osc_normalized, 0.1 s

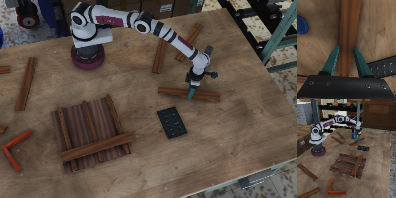R 364 419 28, 0 0 -100, 91 -42 0, 41. Camera 1003 -117 1210, -47 24 -85, 32 94 8

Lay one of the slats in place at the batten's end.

[0.008, -0.005, 0.056, 0.000, 0.000, 0.000, 0.14]
